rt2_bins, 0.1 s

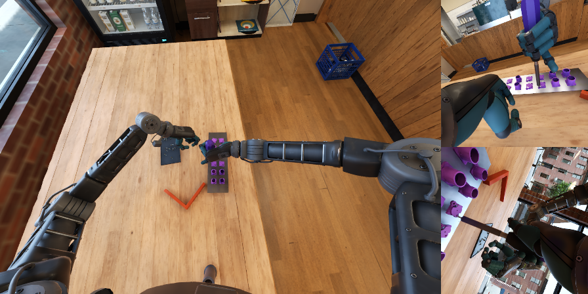R 478 116 145, 60 76 -27, -79 62 0, 0, tips 65 95 79, 21 32 76, 5 28 67, -11 33 69. L 492 181 60, -22 -14 -97, -53 85 0, 3, tips 17 -34 107, 18 -60 108, 6 -44 75, -10 -40 66. Base. Head 7 66. Camera 219 7 704, 41 5 -91, 12 -99 0

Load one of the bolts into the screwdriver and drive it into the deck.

0 128 128 128 128 128 128 255 128 128 128 128 128 128 128 128 128 128 128 128 128 128 128 128 128 128 248 128 128 128 128 128 128 128 128 128 128 128 128 128 128 128 128 128
